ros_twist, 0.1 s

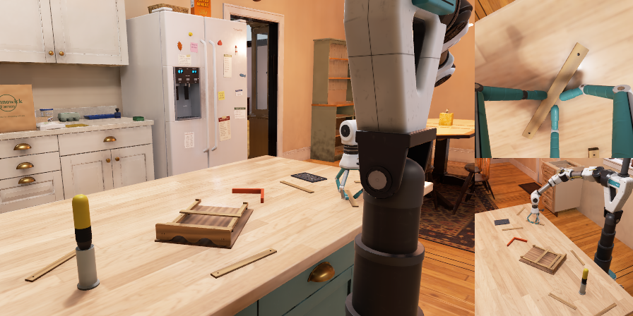R 409 -632 -21, 0 0 -100, 80 60 0, 23, tips 0 -20 166, 14 10 166, -13 10 166. Base. Camera -252 648 446, 69 -69 -20, -71 -70 -1

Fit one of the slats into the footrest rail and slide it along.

twist: {linear: {x: 0.001, y: -0.004, z: 0.019}, angular: {x: 0.00, y: 0.00, z: 0.00}}
gripper: {position: 0.008}
thumb: {thumb_x: 0.000, thumb_y: 0.000, thumb_z: 0.000}
index: {index_x: 0.000, index_y: 0.000, index_z: 0.000}
middle: {middle_x: 0.000, middle_y: 0.000, middle_z: 0.000}
cmd_vel: {linear: {x: 0.000, y: 0.000}, angular: {z: 0.00}}
